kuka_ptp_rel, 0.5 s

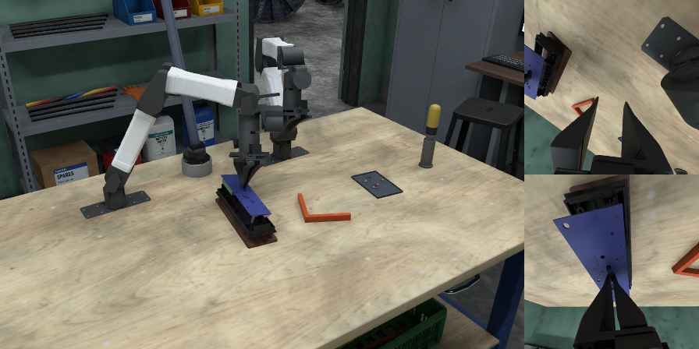R joints 55 28 74 76 115 62, 310 -7 101, 36 -22 -91, 16 97 -17, 5. L joints 17 -46 130 76 83 40, 156 218 139, 29 -22 -93, -31 90 -31, 42. Camera 1456 -687 853, -74 48 -48, 54 84 0

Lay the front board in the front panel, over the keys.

R: PTP_REL {A1 -0.16, A2 0.02, A3 2.11, A4 -2.59, A5 0.00, A6 -0.59}
R: GRIP(0.0)
